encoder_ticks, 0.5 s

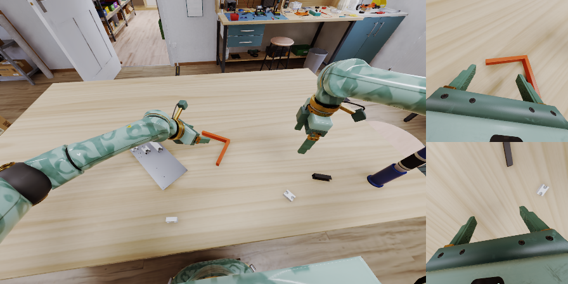R joints 102 66 -96 110 120 -102 5, 473 -339 131, 0 0 -100, -94 34 -1, 95. L joints 72 27 -78 93 66 -53 -149, 593 1 65, 44 -55 -71, -78 -63 0, 89. Torso joints 251. Base. Camera 179 -8 519, 62 -8 -78, -12 -99 0
3208,2801,957,3295,3414,886,2108,95,2863,2357,1165,3106,2795,1443,353,89,251,0,0,2048

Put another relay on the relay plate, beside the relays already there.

3209,2799,956,3296,3415,884,2112,95,2862,2359,1166,3107,2796,1445,351,89,251,0,-125,2047
